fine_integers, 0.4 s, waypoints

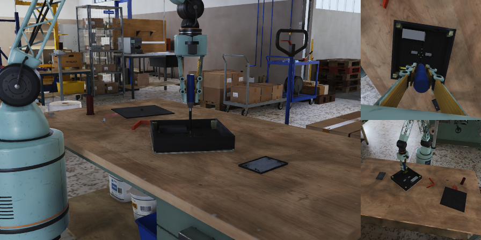R 332 -546 198, 0 -1 -100, 28 -96 1, 31. Base. Camera -1076 -732 419, 96 15 -22, 16 -99 0
33152,-54632,19829,31001,4428,43,3092,0,0,0

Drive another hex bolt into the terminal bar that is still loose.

31540,-54059,19921,31000,4430,47,7,-5,0,-2
